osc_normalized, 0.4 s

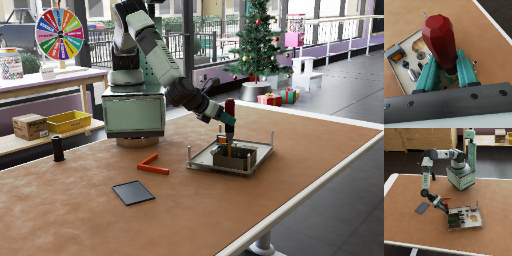R 402 352 205, -41 73 -55, 87 49 0, 31. Camera 1654 178 572, -95 4 -30, 5 100 -2

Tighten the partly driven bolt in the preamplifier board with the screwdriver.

[-0.026, 0.047, 0.047, -0.071, -0.023, -0.318, 1.00]
